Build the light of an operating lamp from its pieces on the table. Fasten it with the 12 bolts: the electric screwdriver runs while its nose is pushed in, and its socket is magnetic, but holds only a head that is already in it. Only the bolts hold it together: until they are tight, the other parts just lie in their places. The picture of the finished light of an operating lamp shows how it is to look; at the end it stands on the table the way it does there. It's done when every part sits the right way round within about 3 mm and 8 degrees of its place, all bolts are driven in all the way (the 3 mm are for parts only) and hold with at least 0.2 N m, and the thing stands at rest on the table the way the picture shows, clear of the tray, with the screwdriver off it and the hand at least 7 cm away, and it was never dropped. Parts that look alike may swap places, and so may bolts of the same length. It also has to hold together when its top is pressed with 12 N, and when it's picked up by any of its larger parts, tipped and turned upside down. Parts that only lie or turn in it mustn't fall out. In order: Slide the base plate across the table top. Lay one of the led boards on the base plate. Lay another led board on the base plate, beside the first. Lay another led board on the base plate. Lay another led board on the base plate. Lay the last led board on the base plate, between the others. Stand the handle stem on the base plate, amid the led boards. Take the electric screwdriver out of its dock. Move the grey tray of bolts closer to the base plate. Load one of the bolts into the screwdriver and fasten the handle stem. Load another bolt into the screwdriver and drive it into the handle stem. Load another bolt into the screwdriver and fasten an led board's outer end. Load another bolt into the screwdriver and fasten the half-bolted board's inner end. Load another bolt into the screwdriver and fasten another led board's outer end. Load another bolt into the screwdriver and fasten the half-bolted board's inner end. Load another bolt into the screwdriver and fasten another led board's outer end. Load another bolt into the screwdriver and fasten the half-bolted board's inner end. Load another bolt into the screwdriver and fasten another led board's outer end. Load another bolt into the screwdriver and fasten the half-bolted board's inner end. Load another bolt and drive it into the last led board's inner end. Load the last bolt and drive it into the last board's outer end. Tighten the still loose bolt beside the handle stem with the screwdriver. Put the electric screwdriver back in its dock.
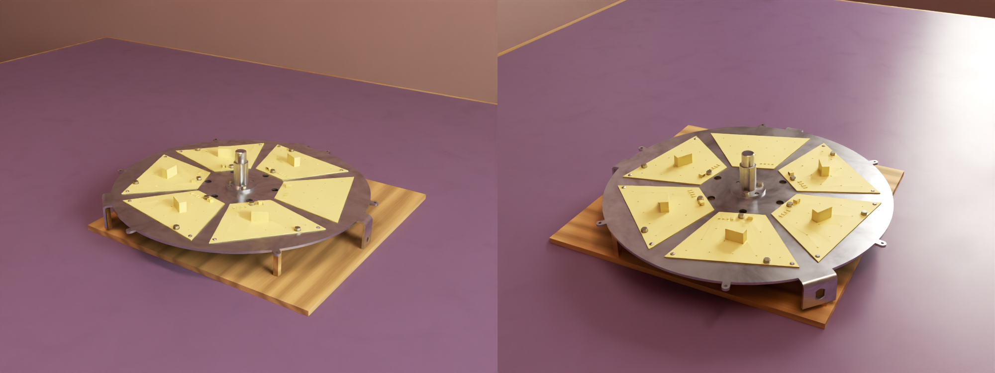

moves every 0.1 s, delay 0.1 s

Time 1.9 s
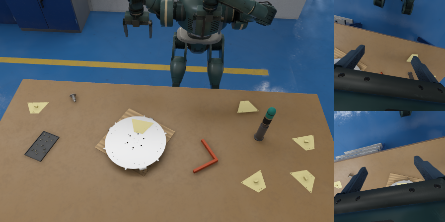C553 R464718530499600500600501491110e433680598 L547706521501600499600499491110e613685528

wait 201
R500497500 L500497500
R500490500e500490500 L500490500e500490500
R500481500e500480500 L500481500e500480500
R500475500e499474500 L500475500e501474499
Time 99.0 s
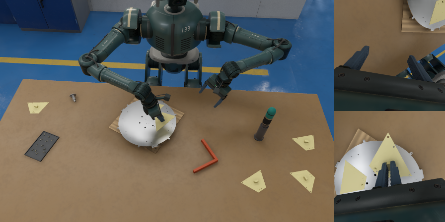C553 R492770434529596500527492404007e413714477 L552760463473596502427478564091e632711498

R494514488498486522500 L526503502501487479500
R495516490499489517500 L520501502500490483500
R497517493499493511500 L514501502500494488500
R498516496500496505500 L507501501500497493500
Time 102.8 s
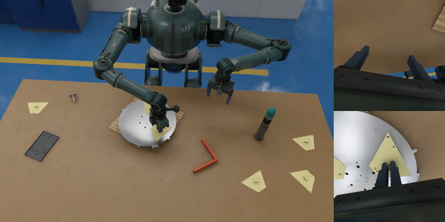C553 R489783430501600500546500411007e427715471 L562761464500600501414500551091e630709494

R502501499
R501501501
R499501501
hold
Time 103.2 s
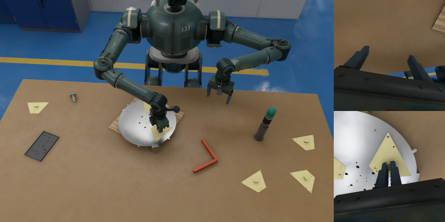C553 R490783430501600500545500411007e427715471 L562761464500600501414500551091e630709494

R500502500
R500503500
hold
R500503500
hold
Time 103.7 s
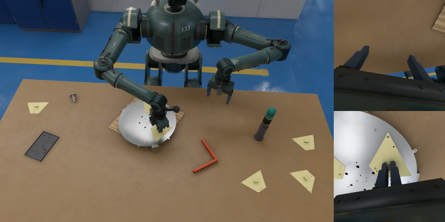C553 R490783430501600500545500411007e427715471 L562761464500600500414500551091e630709494

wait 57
R500502500
R500501500500500500514
hold
hold
hold
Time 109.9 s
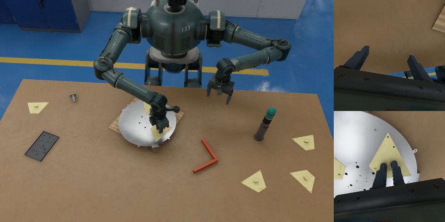C553 R489784430500600500545500411021e427715471 L562761464500600501414499551091e630709494

hold
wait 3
R500499500
R500498500
R500494500
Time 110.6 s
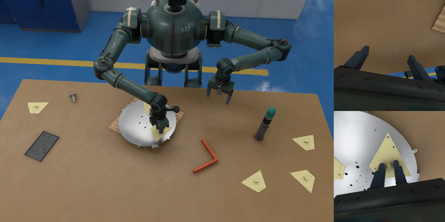C553 R490783430501600500545500411021e427715471 L562761464500600501414500551091e630709494

R500489500
R496483501500502500507
R489480503500507500500
R479482506500514501500
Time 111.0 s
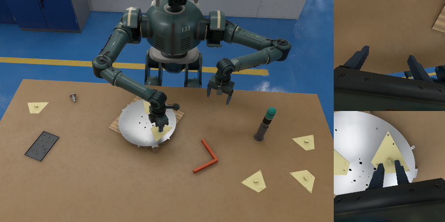C553 R487777430501600500541499409028e424712472 L562761464500600501414499551091e630709494

R467488510501522501500
R457494512501529502500
R451497512500533502500
R449499513500534503500
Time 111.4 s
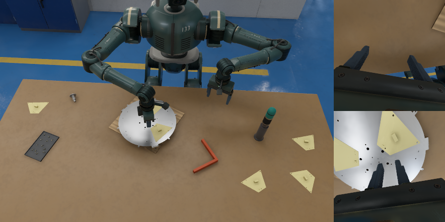C553 R470773435499600500503500400028e410709479 L562761464500600501414499551091e630709494

R450500514500534503500e465495525
R450500514500535503500
R450499513499535503500
R449500513499535503500
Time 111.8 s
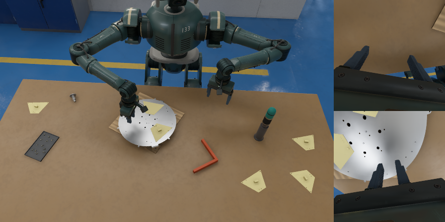C553 R448773441495600501453499412028e395708490 L562761464500600500414499551091e630710494

R448500513499535503500
R448500513498534503500
R448500513498534503500
R448501514498534504500
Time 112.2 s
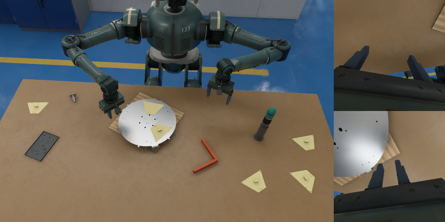C553 R426773448492600501416494446028e384709505 L562761464500600501414499551091e630710494

R448501514498534504500e483499533
R448500514497534504500 Le500496500
R448498513497534504500e487501532
R448498513496534504500 Le500496500
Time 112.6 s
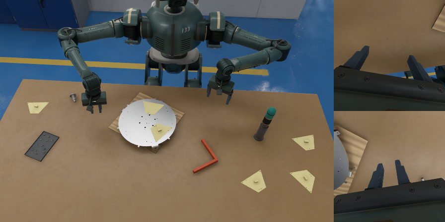C553 R403772454488599502401488495028e377708519 L562761464500600500414500551091e630709494

R448501513496534504500
R449500512496534504500
R449502513496534504500
R449500512495534504500
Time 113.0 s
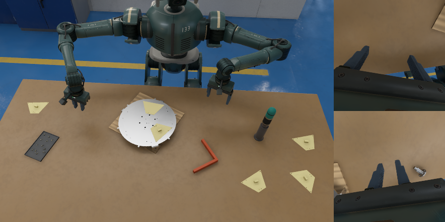C553 R382773460484599503412484545028e374710530 L562761464500600501414499551091e630709494

R449499513495534504500
R449498514495533505500
R450498513495533505500
R450499513494534504500
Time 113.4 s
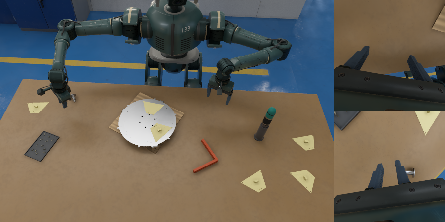C553 R360772466480598505446485583028e373711537 L562761464500600501414499551091e630709494

R448500513494534505500
R447501514494533505500
R448500513493533505500
R450499513493532505500
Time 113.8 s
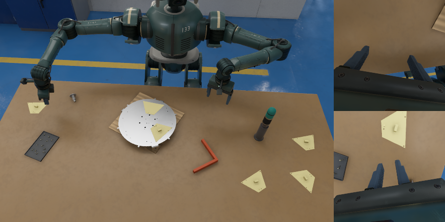C553 R338772472477597506494492599028e373712539 L562761464500600500414499551091e630709494

R456499512494529505500
R465499509495523504500
R476499506496516503500
R486499503498510502500
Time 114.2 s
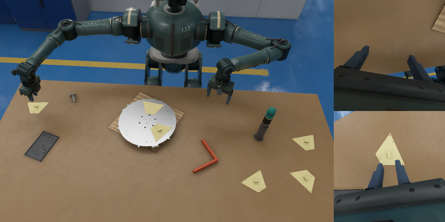C553 R323772476475596507529500596028e373712536 L562761464500600500414500551091e630709494

R494500501
hold
hold
hold
hold
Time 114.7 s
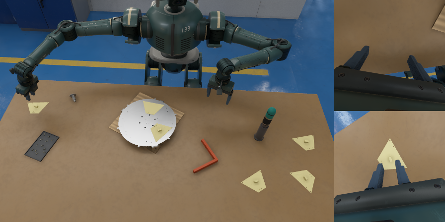C553 R322772477474596508532501595028e373712536 L562761464500600501414500551091e630709494

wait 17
R500503500
R500511500
R499522500
R497531500
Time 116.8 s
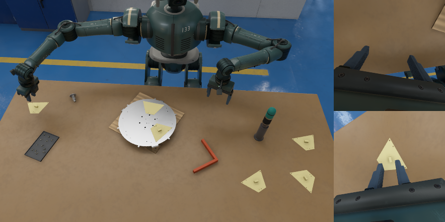C553 R322777477474596508532501595028e374713535 L562761464500600500414500551091e630709494

R496534501
R498530501
R499523500
R500515499
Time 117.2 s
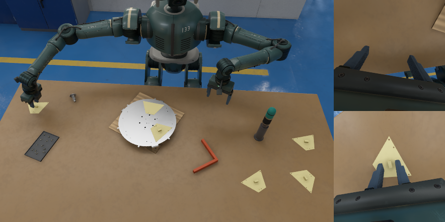C553 R320790477474596508532501595028e374715531 L562761464500600500414500551091e630709494

R500509499
R500504500
hold
hold
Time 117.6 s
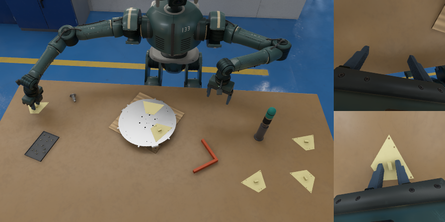C553 R320792477474596508532501595028e374716531 L562761464500600501414500551091e630709494

R500500500500500500472
hold
hold
hold
hold
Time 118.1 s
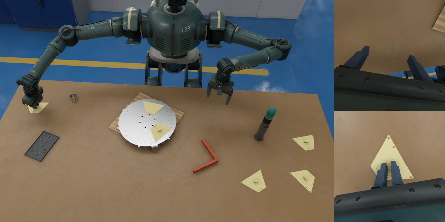C553 R320792477474596508532501595007e374716531 L562761464500600501414500551091e630709494

hold
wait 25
R499497500
R499492500
R503484499500497499500
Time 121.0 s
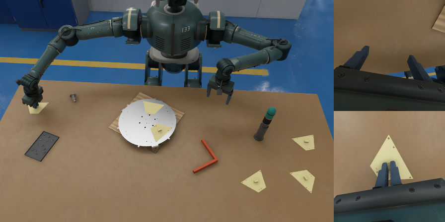C553 R320791477474596508532501595007e374716531 L562761464500600501414500551091e630709494

R508476498501494498500
R515470495502488497500
R522466493503482496500
R531471489503477495500
